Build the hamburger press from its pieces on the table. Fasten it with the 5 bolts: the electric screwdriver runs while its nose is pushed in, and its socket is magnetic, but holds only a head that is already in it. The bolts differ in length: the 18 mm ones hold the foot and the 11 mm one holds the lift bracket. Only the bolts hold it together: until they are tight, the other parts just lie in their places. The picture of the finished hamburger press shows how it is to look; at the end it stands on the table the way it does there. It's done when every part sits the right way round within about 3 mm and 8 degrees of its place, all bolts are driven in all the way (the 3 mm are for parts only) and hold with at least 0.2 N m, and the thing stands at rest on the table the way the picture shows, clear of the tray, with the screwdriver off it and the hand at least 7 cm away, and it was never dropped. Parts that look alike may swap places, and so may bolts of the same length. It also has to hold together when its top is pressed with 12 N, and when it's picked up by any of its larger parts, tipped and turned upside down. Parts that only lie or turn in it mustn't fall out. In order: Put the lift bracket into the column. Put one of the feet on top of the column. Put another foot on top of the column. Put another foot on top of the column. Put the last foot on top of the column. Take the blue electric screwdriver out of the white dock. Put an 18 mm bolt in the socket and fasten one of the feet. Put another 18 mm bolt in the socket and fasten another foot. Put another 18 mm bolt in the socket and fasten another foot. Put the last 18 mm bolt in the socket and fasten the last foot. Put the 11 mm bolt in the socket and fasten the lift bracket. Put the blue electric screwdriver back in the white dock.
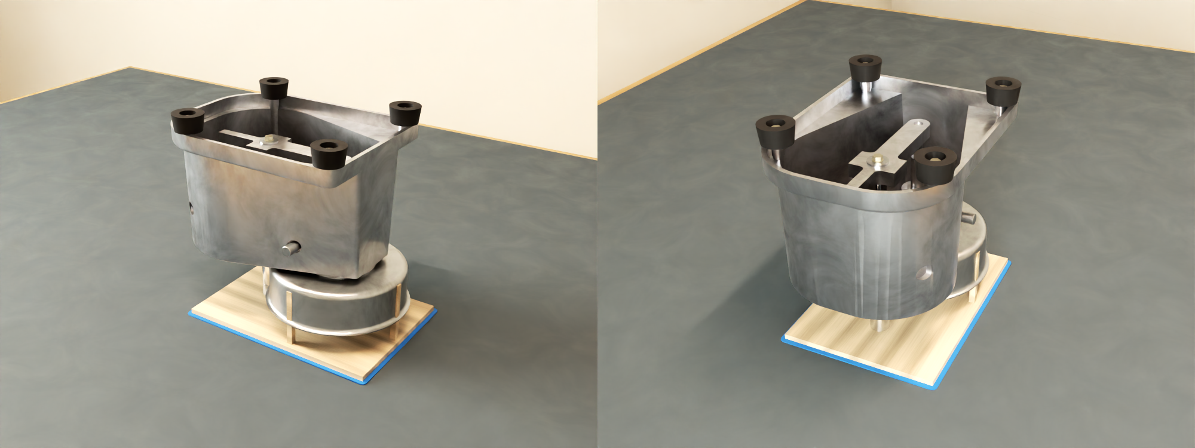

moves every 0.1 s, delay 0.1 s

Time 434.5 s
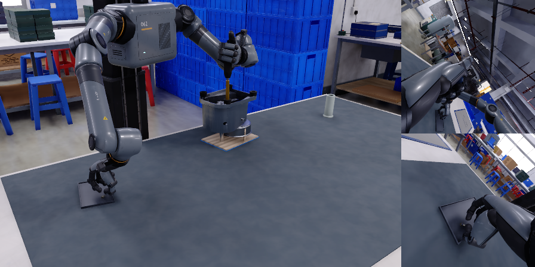C523 R424651491501600501420500561001t518534607i525559609m506544575r487540567e412551536 L507554568407477471469508595000t568405579i524467567m506470560r488471554e530594693

Lr500498495
hold
hold
L501501500
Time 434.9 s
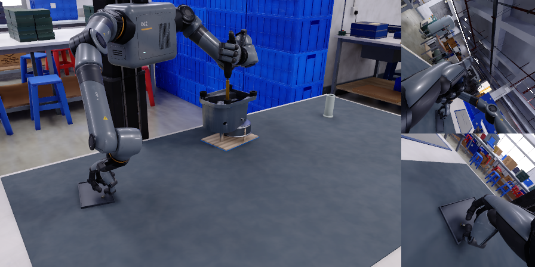C523 R424651491501600501420500561001t518534607i525559609m506544575r487540567e412551536 L507554568407477471469508595000t568405579i524467567m506470561r488472554e530594693

L502499500
L502498500
L502498500
L501498500
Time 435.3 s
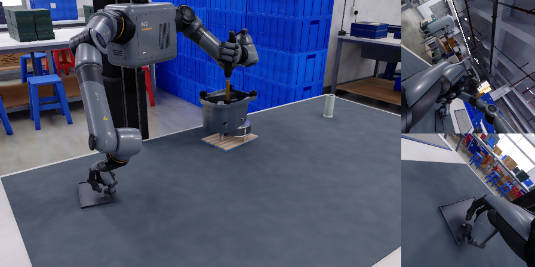C523 R424651491501600501421500561001t518534607i525559609m506544575r487540567e412551536 L508554568407477471469507595000t568405579i524467567m506470561r488472554e530594693

hold
hold
hold
hold
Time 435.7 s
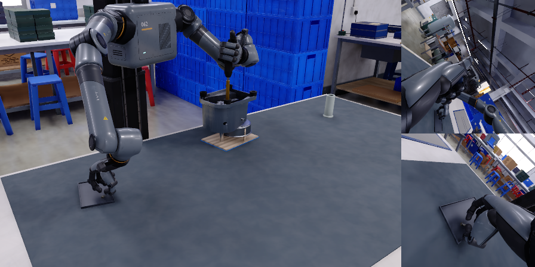C523 R424651491501600501420500561001t518534607i525559609m506544575r487540567e412551536 L508553568407476471469507595000t568405579i524467567m506470561r488472554e530594693

hold
hold
hold
hold
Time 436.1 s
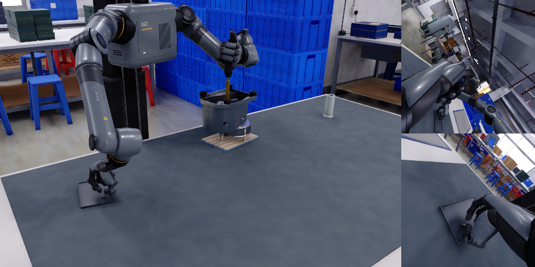C523 R424651491501600501420500561001t518534607i525559609m506544575r487540567e412551536 L508553568407476471469507595000t568405579i524467567m506470560r488472554e530594693

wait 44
R499501500
R500506500
R500510499
R500508499499499500500
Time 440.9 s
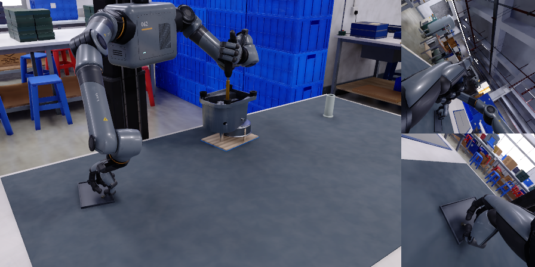C523 R424653491501600501420500561001t518534607i525559609m506544575r487540567e413554536 L508553568407476471469507595000t568405579i524467567m506470560r488472554e530594693

R500504500
hold
hold
hold
